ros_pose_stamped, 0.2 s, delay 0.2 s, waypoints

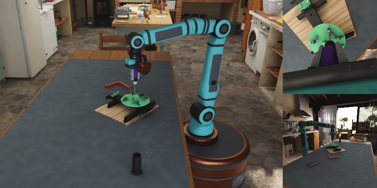R 518 211 210, 0 0 -100, -77 -64 0, 29. Base. Camera 379 1782 846, 6 -90 -43, -100 -7 1
pose: {position: {x: 0.5185, y: 0.2111, z: 0.2097}, orientation: {x: -0.906, y: 0.423, z: -0.001, w: 0.002}}
gripper: {position: 0.0295}
base: {forward: 0.0000, left: 0.0000, turn_left: 0.000}

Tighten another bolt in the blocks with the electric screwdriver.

pose: {position: {x: 0.5181, y: 0.2117, z: 0.2057}, orientation: {x: -0.906, y: 0.422, z: 0.000, w: -0.001}}
gripper: {position: 0.0003}
base: {forward: 0.0002, left: -0.0003, turn_left: 0.000}
